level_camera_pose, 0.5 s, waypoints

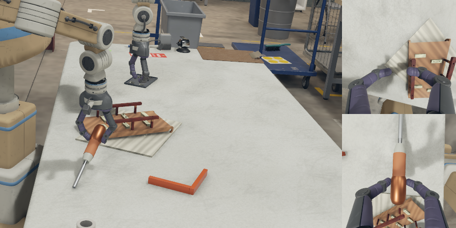R -153 653 1459, 3 99 10, -97 1 24, 30, tips 0 -24 146, 0 22 145. L -59 609 1870, 0 100 1, 46 0 -89, 30, tips 0 23 130, 0 -23 131. Base. Camera 739, 3 36 93, 100 -9 0
R462663615503599510403501524030t500500500i500500500 L485652718500600501546500411030t500500500i500500500 B500500500

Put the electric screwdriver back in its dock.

R456643590507595529403500524015t500512496i500484494 L485652717t500499500
